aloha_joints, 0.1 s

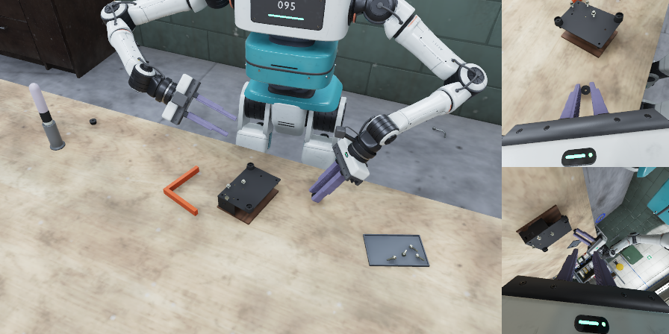R joints 54 66 -69 111 -44 48 154, 398 -90 199, 0 91 -40, -63 31 71, 36. L joints 26 60 -48 114 -106 54 -27, 422 171 32, 23 -52 -82, -91 -41 0, 22. Torso joints 357. Base. Camera 1271 244 918, -70 -22 -68, -29 96 -1
[0.456, 1.046, -0.839, 1.992, -1.857, 0.939, -0.479, 0.17, 0.935, 1.151, -1.197, 1.942, -0.773, 0.838, 2.692, 0.28, 0.357, 0.000, 0.000, 0.000]

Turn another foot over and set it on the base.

[0.477, 1.041, -0.808, 2.006, -1.792, 0.970, -0.375, 0.00, 0.935, 1.151, -1.197, 1.942, -0.773, 0.838, 2.693, 0.28, 0.357, 0.000, 0.000, 0.000]
